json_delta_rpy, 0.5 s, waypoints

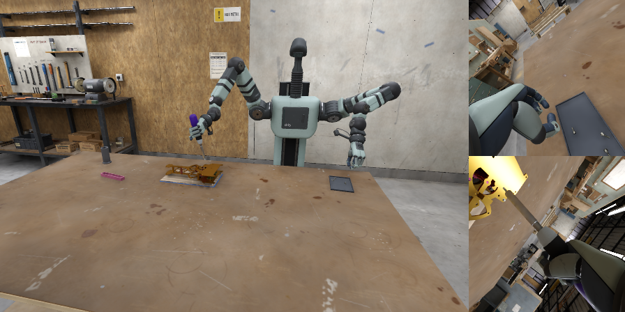R 511 -511 216, 46 -82 -33, 87 49 -2, 0, tips 29 53 86, 16 30 59, 5 29 59, -8 26 55. L 486 223 92, -2 -19 -98, -99 -14 5, 5, tips 14 -27 91, 15 -52 92, 6 -37 63, -8 -34 55. Base. Camera 1588 -126 526, -93 -14 -34, -15 99 0

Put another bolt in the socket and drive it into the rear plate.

{"right": {"position": {"x": -13.1, "y": -115.7, "z": 11.4}, "rotation": {"roll": -10.4, "pitch": 0.1, "yaw": -12.8}, "thumb": {"thumb_x": -1.1, "thumb_y": 2.2, "thumb_z": -1.1}, "index": {"index_x": 1.3, "index_y": 7.9, "index_z": -11.1}, "middle": {"middle_x": -0.1, "middle_y": 7.9, "middle_z": -10.6}, "ring": {"ring_x": 0.0, "ring_y": 9.1, "ring_z": -12.7}}, "left": {"position": {"x": 5.4, "y": 9.4, "z": 4.3}, "rotation": {"roll": 7.6, "pitch": -1.2, "yaw": -4.3}, "thumb": {"thumb_x": 0.1, "thumb_y": 0.2, "thumb_z": 0.0}, "index": {"index_x": 0.0, "index_y": -0.5, "index_z": 0.0}, "middle": {"middle_x": 0.0, "middle_y": 0.0, "middle_z": 0.1}, "ring": {"ring_x": 0.0, "ring_y": -0.1, "ring_z": -0.5}}}
